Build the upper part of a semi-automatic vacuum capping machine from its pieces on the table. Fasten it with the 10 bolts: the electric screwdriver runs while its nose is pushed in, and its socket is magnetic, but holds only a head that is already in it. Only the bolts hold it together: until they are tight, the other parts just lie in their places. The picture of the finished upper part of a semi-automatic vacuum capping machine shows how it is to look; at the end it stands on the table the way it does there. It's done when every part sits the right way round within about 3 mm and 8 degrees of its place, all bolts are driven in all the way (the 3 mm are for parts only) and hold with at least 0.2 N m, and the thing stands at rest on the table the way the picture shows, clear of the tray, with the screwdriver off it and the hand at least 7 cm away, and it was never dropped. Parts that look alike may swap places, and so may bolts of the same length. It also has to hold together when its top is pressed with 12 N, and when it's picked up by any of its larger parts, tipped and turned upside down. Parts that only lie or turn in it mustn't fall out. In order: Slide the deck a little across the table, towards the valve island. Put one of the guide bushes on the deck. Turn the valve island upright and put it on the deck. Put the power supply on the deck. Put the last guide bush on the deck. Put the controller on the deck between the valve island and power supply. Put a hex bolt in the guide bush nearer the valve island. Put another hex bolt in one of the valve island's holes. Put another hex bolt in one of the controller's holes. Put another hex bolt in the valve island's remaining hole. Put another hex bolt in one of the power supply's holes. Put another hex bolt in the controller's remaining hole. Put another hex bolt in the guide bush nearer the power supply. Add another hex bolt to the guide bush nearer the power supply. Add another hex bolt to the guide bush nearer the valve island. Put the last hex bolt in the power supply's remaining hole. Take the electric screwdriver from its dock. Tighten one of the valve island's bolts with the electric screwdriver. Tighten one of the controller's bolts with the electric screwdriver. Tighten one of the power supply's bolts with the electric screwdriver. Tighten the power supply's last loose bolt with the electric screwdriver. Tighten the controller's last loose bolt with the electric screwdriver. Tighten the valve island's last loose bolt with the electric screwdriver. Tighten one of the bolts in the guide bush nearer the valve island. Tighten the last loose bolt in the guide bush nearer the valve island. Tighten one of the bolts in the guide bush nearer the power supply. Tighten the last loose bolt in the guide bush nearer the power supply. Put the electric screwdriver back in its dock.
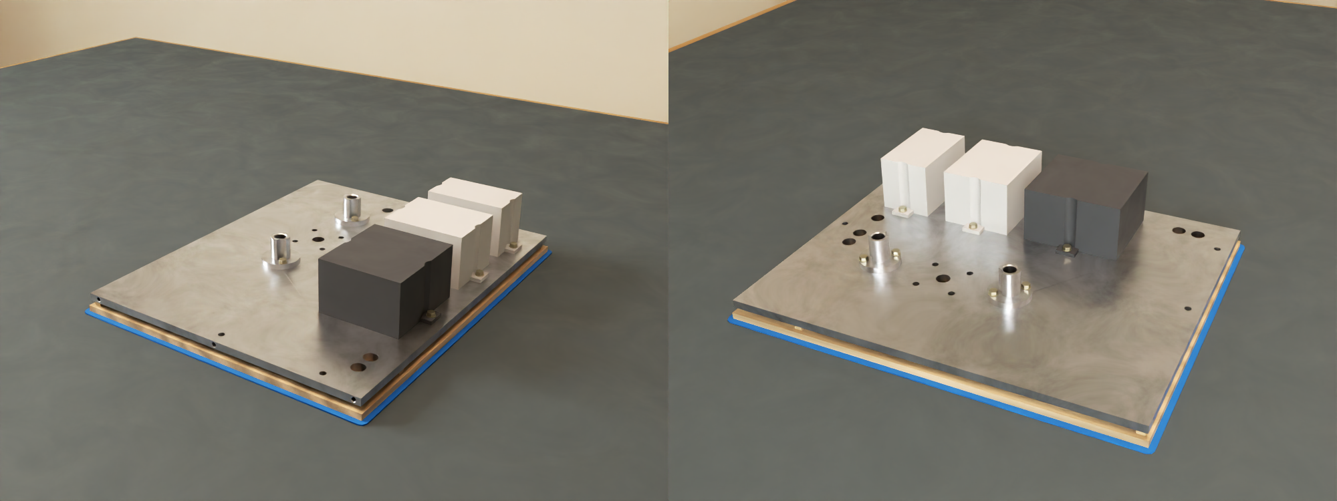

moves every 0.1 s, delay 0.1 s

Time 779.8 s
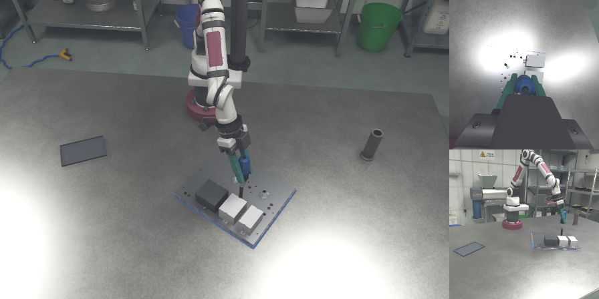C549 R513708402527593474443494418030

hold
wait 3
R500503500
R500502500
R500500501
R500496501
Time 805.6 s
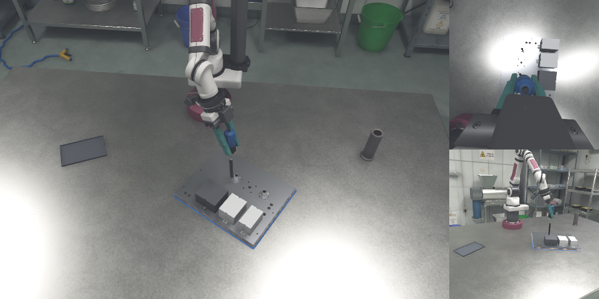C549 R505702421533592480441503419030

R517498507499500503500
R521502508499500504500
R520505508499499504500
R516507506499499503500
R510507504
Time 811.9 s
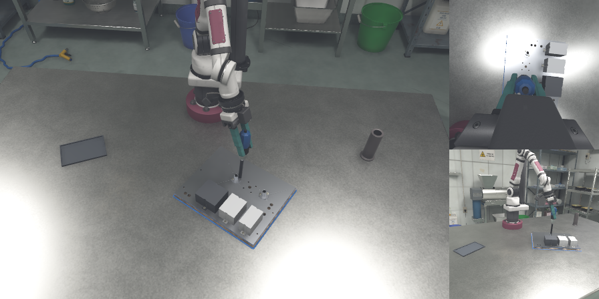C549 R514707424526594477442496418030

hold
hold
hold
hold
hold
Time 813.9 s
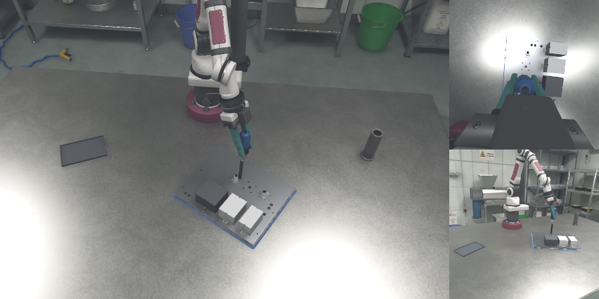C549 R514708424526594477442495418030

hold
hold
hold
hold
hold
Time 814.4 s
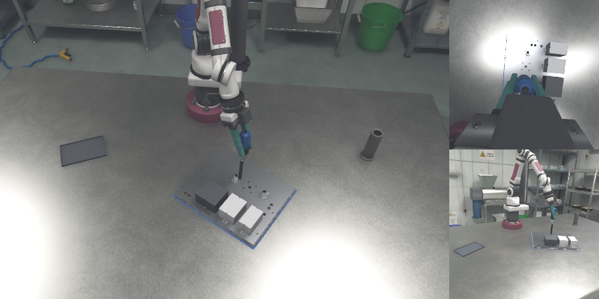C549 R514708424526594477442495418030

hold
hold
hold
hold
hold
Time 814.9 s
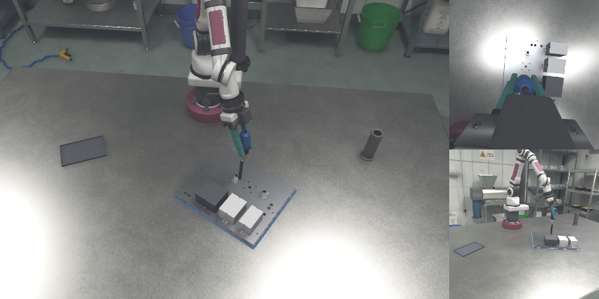C549 R514708424526594477442495418030

R500504500
hold
R500504501
hold
R499505500
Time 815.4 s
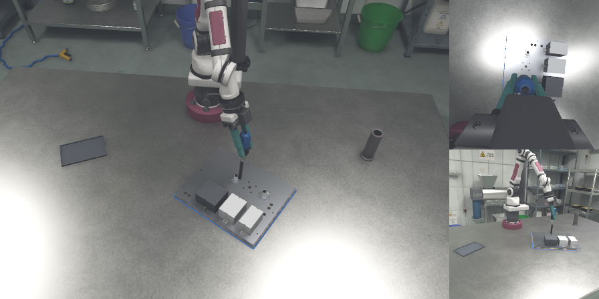C549 R514708424526594477442495418030

hold
hold
hold
hold
hold
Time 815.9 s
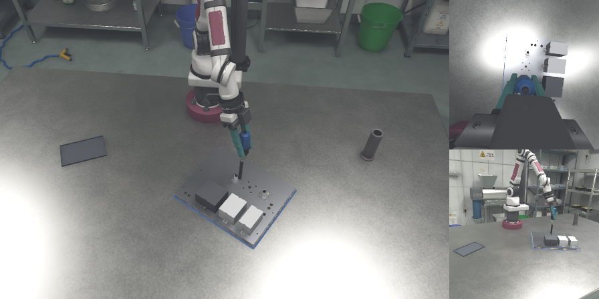C549 R514708424526594477442496418031

hold
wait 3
R500503501
R500500501
R500495500
R500492500
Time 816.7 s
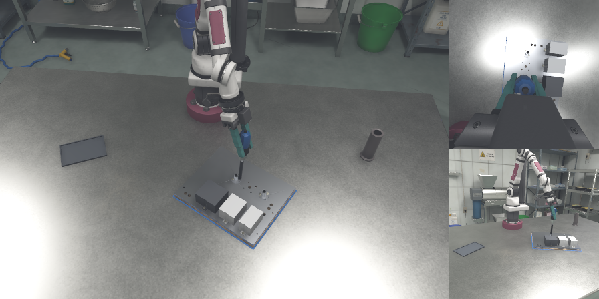C549 R514708424526594477442496418031

R502490501
R506489500
R515492495
R525494489
R533497482500500500500
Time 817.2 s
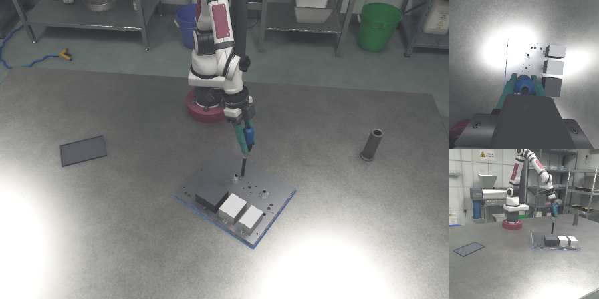C549 R518703423525594477442495418030

R537499477
R534501477500500499500
R528502479500500499500
R518502485
R510501492
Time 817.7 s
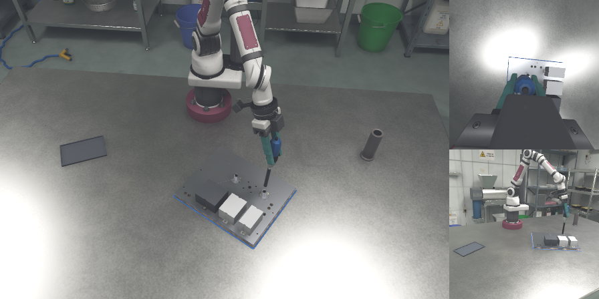C549 R535704412524595478442496418030

R504500497
hold
hold
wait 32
R499499499
R498500498
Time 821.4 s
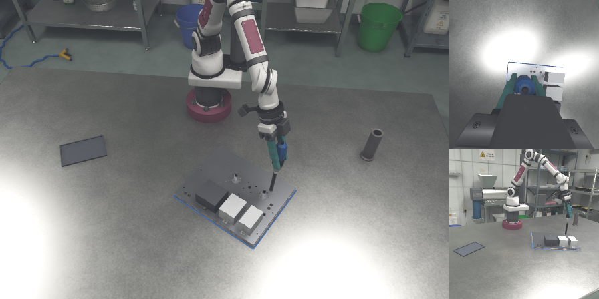C549 R537704411525594478442496418030

R498500498
R497500497
R497500497
R497500497501500501500
R497500497
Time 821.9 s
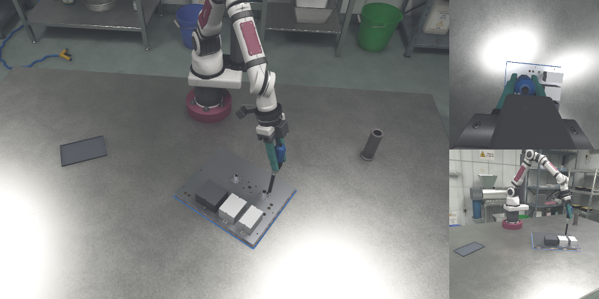C549 R536705409525594478442496418030

R497501498
R499501499
R499502499
R499502500
R500503500
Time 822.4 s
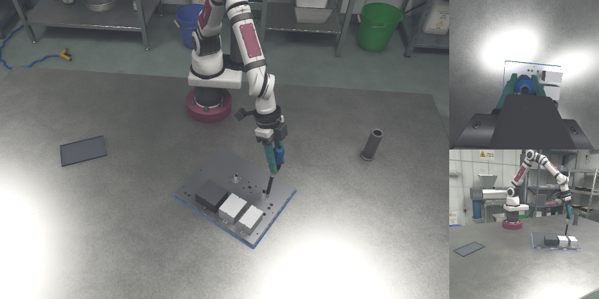C549 R535706408524595479442497418030

R500504500
R500505500
R501506501
R501506501
R501506501
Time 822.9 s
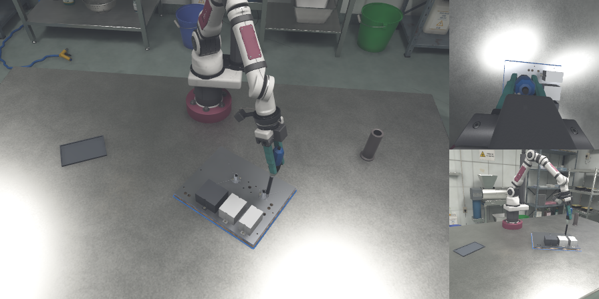C549 R535707408524595479442496418030

hold
hold
R500504500
hold
hold
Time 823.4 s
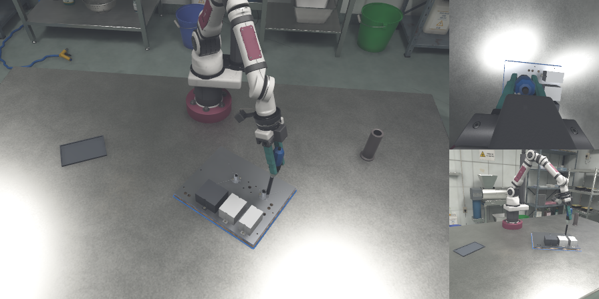C549 R535708408524595479442496418030

hold
hold
hold
hold
R500504501
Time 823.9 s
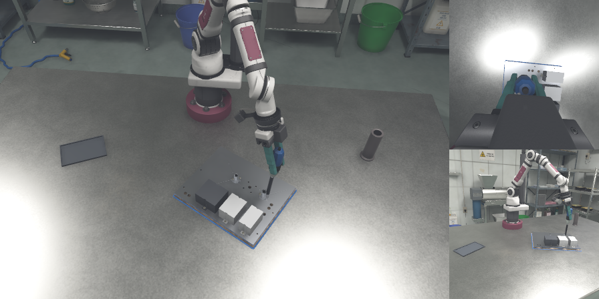C549 R535708408524595479442496418030

hold
hold
R500504500
hold
hold
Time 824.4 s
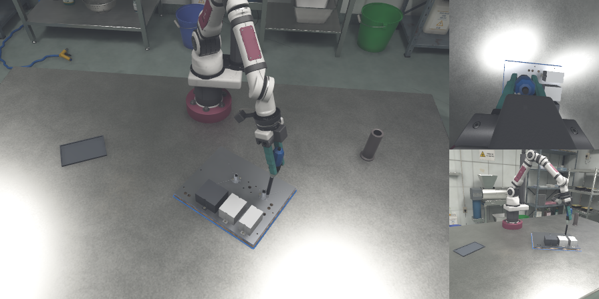C549 R535708408524595479442496418030

hold
hold
R500504500
R500505501
hold
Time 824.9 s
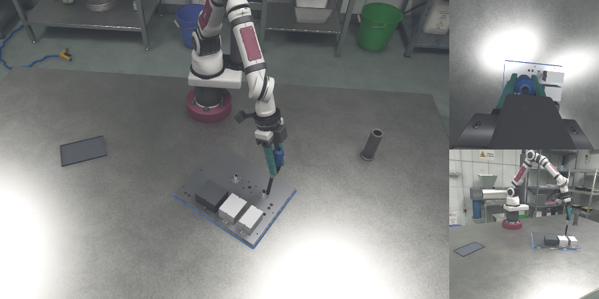C549 R535708408524595479442496418030

hold
R500504500
hold
hold
hold
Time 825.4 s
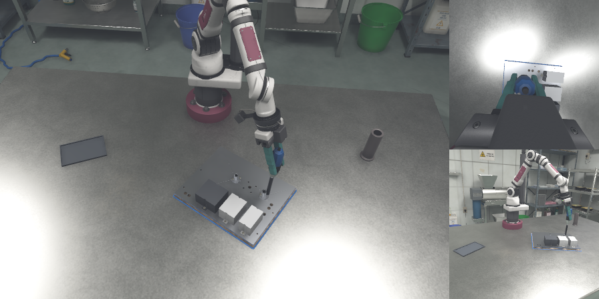C549 R535708408524595479442496418030

R500504501
hold
hold
R500504500
hold
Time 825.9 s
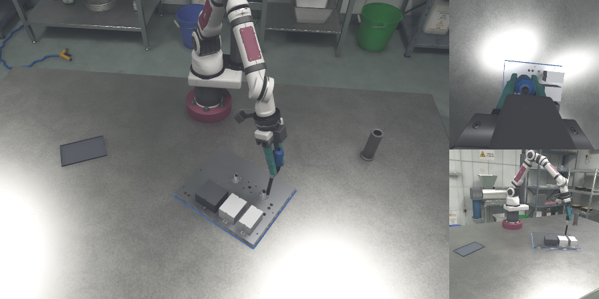C549 R535708409524595478442496418030

hold
R500504501
hold
hold
R500504500
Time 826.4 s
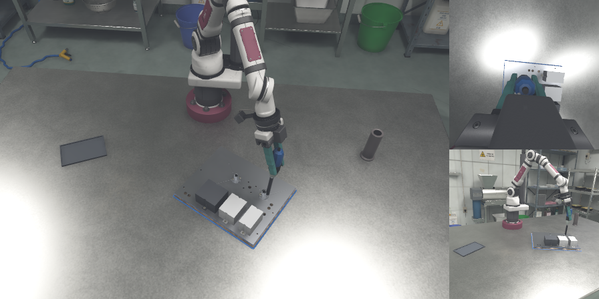C549 R535708409524595478442496418030

hold
hold
hold
hold
hold
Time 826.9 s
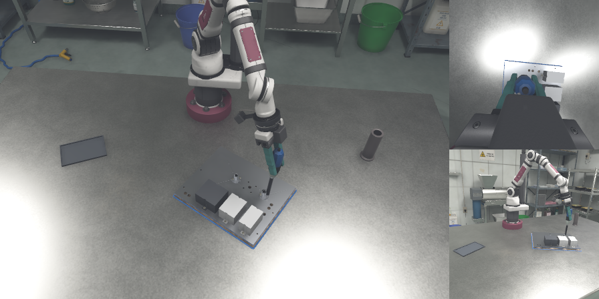C549 R535709408524595479443496418030

hold
hold
hold
hold
hold
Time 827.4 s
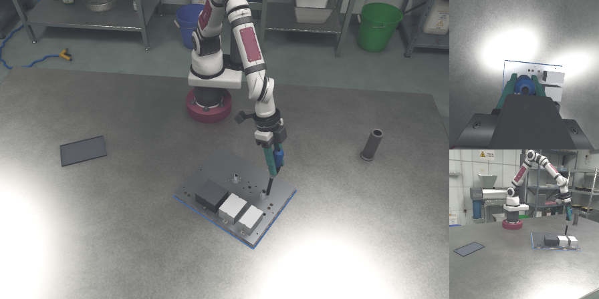C549 R535709408524595479442496418030

hold
hold
hold
hold
hold
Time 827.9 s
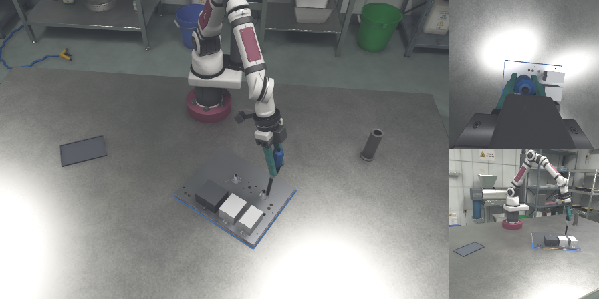C549 R535709408524595479442496418030

hold
hold
hold
hold
hold
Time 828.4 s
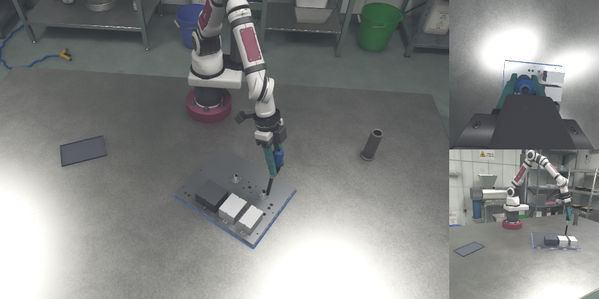C549 R535709408524595479442496418030

hold
hold
hold
hold
hold
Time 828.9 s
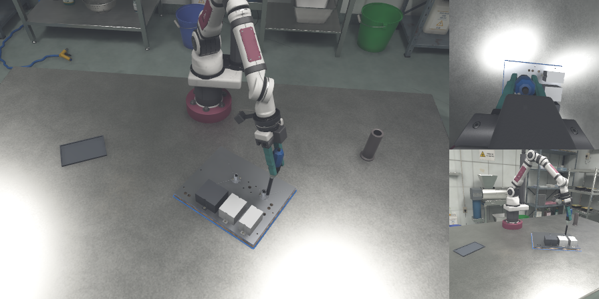C549 R535709408524595479442496418030

hold
hold
hold
hold
hold
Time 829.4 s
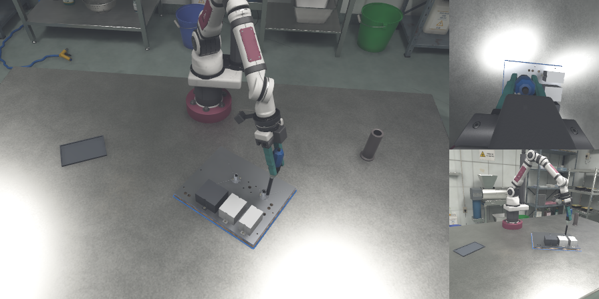C549 R535709408524595479442496418030

hold
hold
hold
hold
R500503500
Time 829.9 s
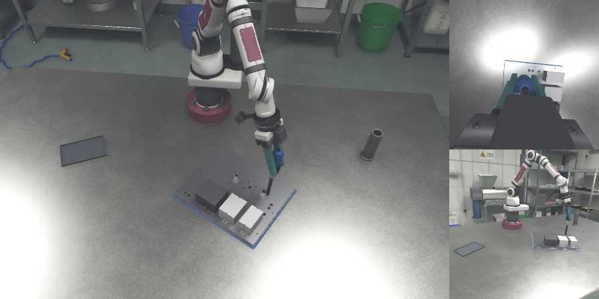C549 R535709408524595479442496418030

R500501501
R500498501
R500495501
R501492501
R502487502
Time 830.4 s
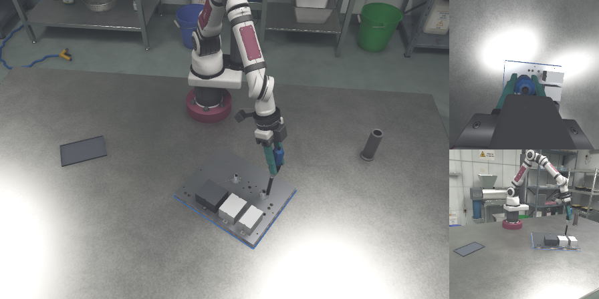C549 R535707409524595478442496418030

R502485502
R502484502
R501485501500500499500
R498485500
R493489497500500498500
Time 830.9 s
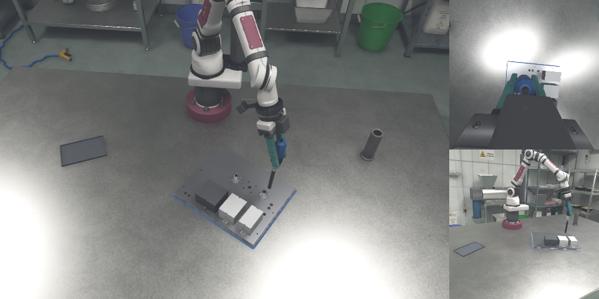C549 R535698409525594478442497418030

R488494495500501497500
R483500494500501496500
R480507494501500496500
R480512494501500496500
R483514495500501497500
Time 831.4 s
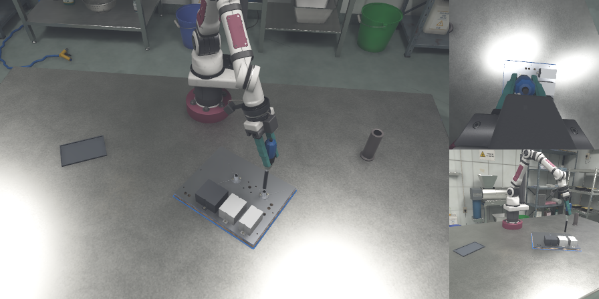C549 R527699407531593480442502419030

R488512496500501498500
R493508498
R497504499
R499501500
hold
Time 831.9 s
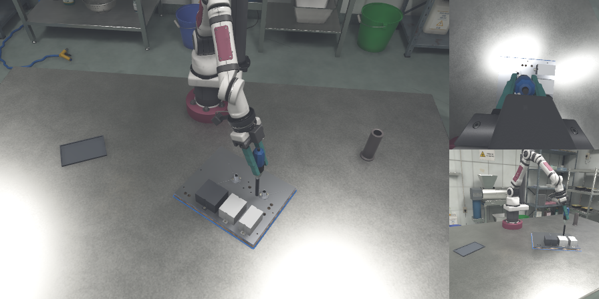C549 R523704405533592479441503419030

hold
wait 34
R501499501
R502499501
R503500502
R504500502
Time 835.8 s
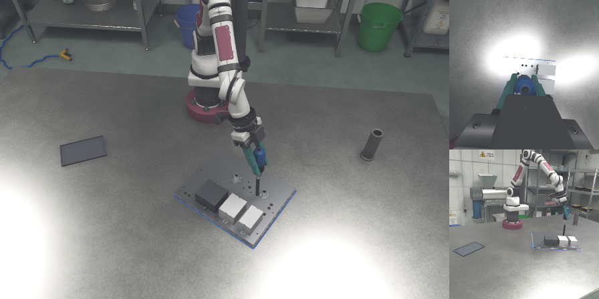C549 R524705406533592479441503419030

R505500503
R505500503501500500500
R503500502
R502501501
R501502501
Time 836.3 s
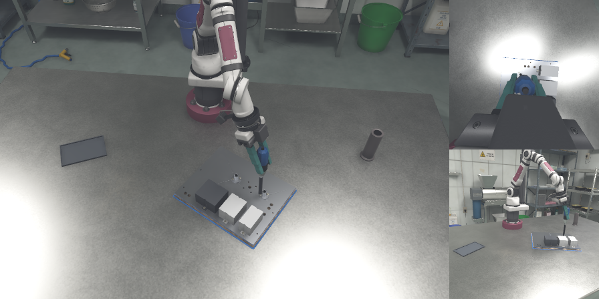C549 R526705407533592480441504419030

R500502500
R500502500
R500502500
R500503500
R499505500
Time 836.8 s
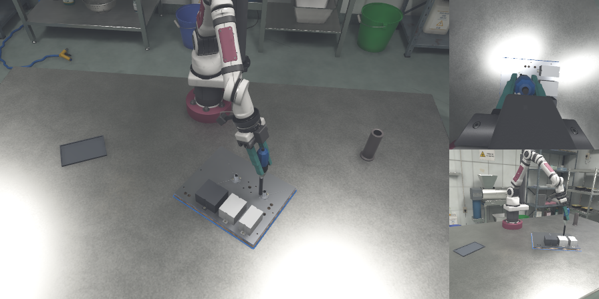C549 R526706407533592480441504419030

R499506500
R499506500
R500505500
R500504501
R500504500
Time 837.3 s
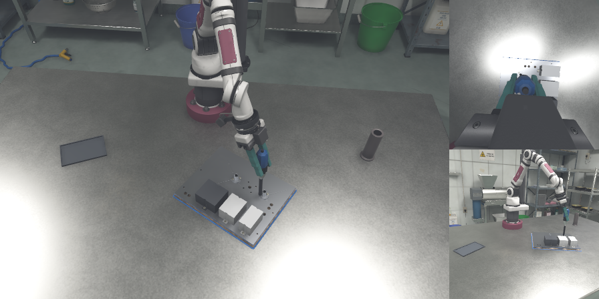C549 R526707407533592480441504419030

R500504500
hold
hold
hold
hold
